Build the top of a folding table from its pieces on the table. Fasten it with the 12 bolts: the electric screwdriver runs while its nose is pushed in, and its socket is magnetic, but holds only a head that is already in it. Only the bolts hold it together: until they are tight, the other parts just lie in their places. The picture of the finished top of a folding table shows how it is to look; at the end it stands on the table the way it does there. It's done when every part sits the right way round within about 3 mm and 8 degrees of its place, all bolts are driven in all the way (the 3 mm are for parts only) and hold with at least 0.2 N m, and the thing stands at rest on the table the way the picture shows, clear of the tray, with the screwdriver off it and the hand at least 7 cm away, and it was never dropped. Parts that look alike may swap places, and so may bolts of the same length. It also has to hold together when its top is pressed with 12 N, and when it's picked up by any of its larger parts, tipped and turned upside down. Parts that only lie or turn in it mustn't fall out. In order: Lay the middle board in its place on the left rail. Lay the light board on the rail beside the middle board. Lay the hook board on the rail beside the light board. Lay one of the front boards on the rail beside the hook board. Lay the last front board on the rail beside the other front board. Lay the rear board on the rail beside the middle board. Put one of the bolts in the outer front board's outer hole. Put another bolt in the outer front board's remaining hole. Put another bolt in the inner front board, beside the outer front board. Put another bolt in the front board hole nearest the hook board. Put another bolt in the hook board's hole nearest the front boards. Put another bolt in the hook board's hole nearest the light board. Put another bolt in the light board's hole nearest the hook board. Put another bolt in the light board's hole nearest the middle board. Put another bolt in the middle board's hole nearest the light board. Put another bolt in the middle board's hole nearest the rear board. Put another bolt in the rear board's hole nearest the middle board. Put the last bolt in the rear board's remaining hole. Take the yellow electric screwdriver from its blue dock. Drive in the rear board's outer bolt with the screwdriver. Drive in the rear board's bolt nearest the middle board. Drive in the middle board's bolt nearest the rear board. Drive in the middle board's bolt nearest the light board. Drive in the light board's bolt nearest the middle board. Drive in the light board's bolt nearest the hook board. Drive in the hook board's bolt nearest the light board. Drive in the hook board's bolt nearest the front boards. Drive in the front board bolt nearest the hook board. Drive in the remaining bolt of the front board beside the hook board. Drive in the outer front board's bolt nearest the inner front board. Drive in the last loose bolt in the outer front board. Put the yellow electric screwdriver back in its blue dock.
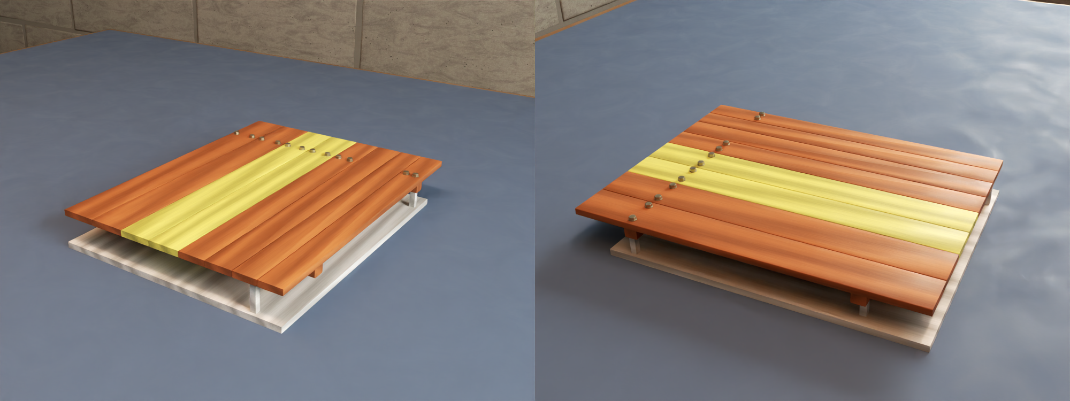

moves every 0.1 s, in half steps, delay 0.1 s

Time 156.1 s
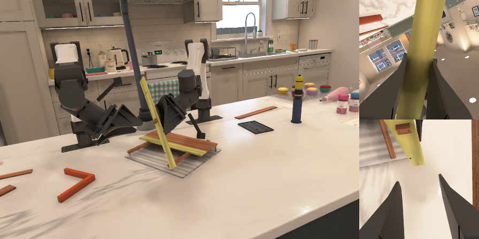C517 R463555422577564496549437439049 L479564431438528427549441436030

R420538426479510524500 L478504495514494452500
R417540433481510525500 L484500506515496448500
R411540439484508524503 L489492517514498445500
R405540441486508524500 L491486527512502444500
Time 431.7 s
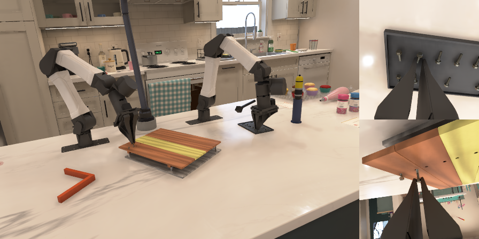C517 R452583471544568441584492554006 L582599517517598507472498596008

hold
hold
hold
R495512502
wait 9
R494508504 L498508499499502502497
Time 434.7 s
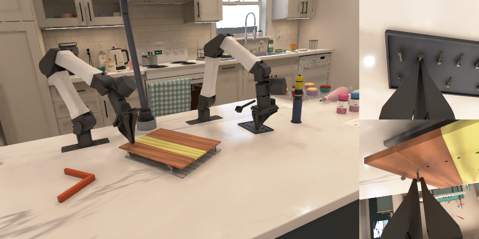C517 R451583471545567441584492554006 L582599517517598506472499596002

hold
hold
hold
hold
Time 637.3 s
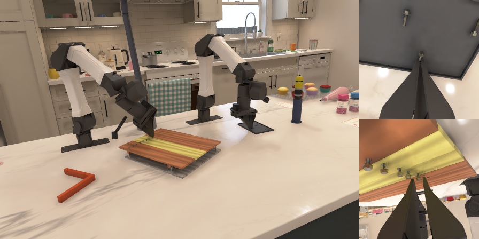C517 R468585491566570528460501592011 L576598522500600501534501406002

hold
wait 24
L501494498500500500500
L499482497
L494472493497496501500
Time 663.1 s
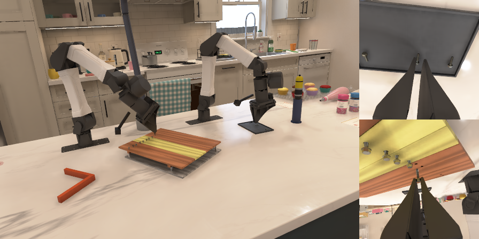C517 R471582494566570527461501592006 L584595531517598507475497597010

R498504499 L501518498
R494508498 L501516498
R494508498 L501514498
R497510501 L499512497
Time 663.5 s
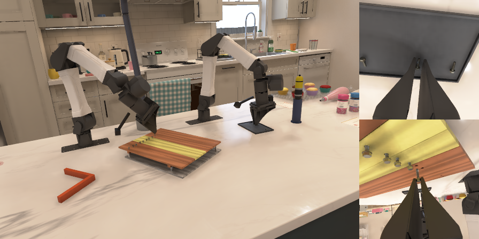C517 R470582494567569528461501592006 L584598530517598507475497597010

R499508502500500500500
R498508499
R498508499
R499508502
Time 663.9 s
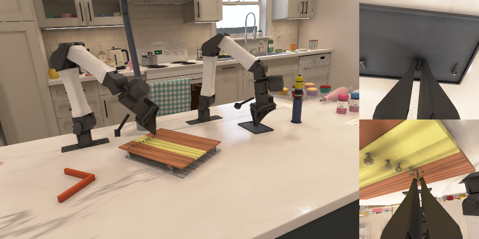C517 R470584494567569527461501592006 L584599530517598507475498597010

R499508497
hold
hold
hold
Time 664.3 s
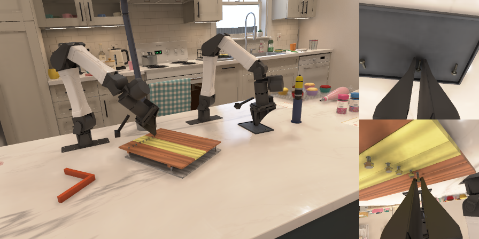C517 R470584494567569528461501592006 L584598530517598507475498597010

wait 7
L498506499499500502497
hold
R499506502 L496506498500500500497
R499508502
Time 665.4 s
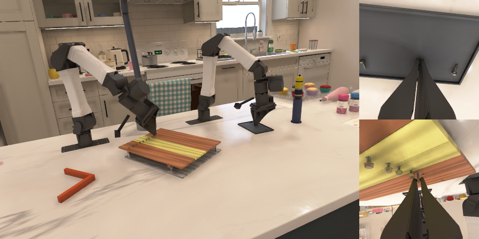C517 R470584494567569528461501592006 L585598530517598506475498597002

R499508502
hold
R499506502500500500505
L497506501499500502507
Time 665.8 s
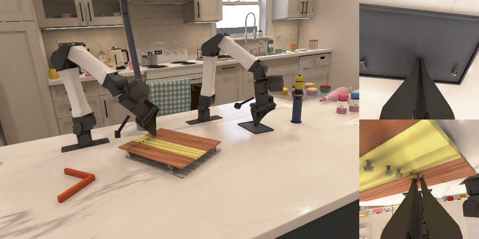C517 R470585495567569528461501592006 L584598530517598506475498597001

hold
hold
hold
hold
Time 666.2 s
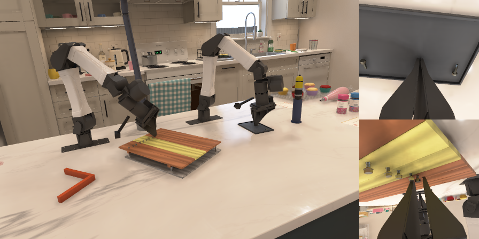C517 R470585495567569528461501592011 L584598530517598506475498597002

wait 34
R500502500
hold
hold
hold
R499500502 L498504499
R502490501 L498492499500500500500
R503478499499500497500 L501480498498502499500
R504462491495502496500 L503472488496506498500
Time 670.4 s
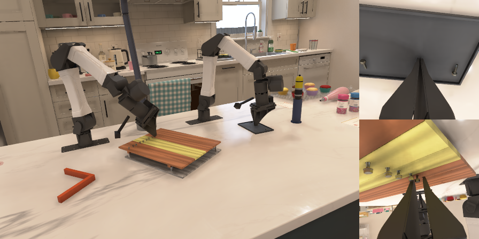C517 R470585495567569528461501592011 L584598530517598506475498597002

R507454479492504494500 L504468476494514498500
R512452462486506488500 L501472461491524501500
R511458442477510482500 L499478445488536502500
R506470424469514481500 L499486430485546500500
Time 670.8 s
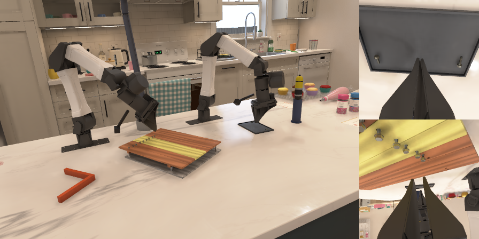C517 R471578490570568522463507593011 L584593526517599502484501599002

R500478411462518478500 L498494417483554499500
R494482400458522476500 L495496413483558499500
R488480393455524477500 L491496412481560499500
R482474393455526479500 L486496414480558496500
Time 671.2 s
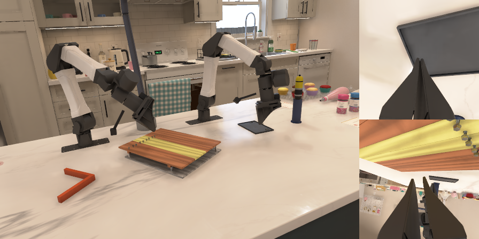C517 R471573474581559498477534591011 L584591511514598485519512597002

R473468398454526481500 L481496414480558496500
R463464407456528482500 L477494415480558496500
R454462412457530484500 L474492416479558493500
R447462419458530487500 L472492417479558493500
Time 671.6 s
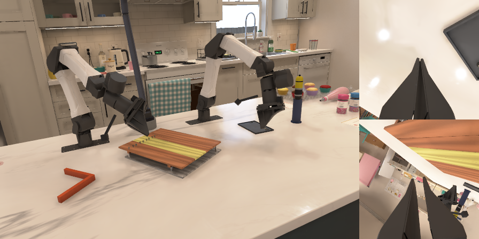C517 R466567453584543467499563578011 L580591495507595468555523580002

R448464426462528488500 L471494419479558493500
R460472436469524491500 L467496417477556493500
R477482447478518495500 L460496418477556493500
R495492459486512496500 L454494418476556490500
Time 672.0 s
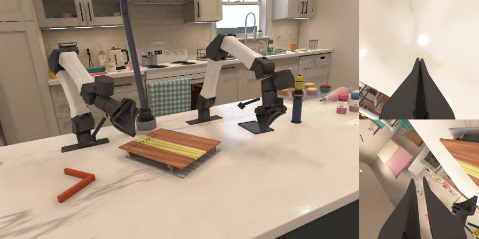C517 R456561439578525442517580558011 L574589479496589454582529549002

R506498470492508499503 L451490419476556490500
R512500481 L447488424474556489500
R512498488498502499500 L444488427473554491500
L439490427473554491500
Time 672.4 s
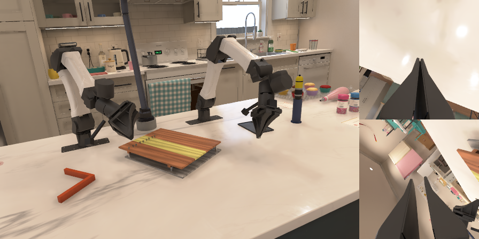C517 R457561433575521437521583552014 L564588463482581444596528509002

L438492424472554490500
L435494427470554490500
L431496432469552491500
L426494434469552491500
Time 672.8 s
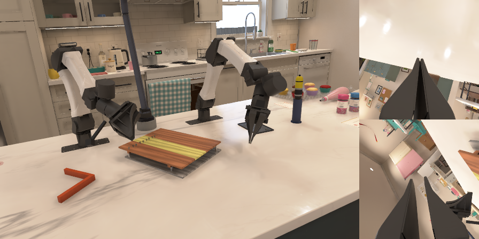C517 R457561432575521437521583552014 L552586449465571439593519469002

L420488436467552491500
L415484439467552491500
L411484443464550492500
L409482449464550494500
